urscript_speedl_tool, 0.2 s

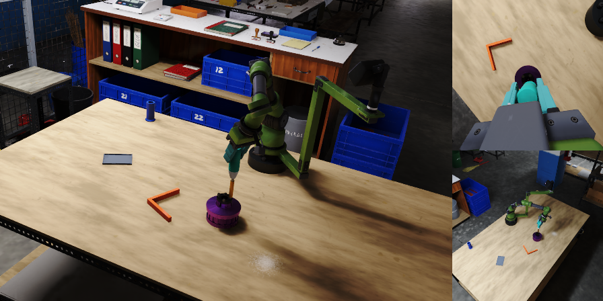R 96 700 1265, -24 92 32, 80 0 59, 37. Camera 948, 5 47 88, 99 -10 0

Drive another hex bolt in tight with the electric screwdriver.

speedl(in_tool([0.000, 0.001, 0.008, 0.00, 0.00, 0.00]), a=5)
rq_move(254)
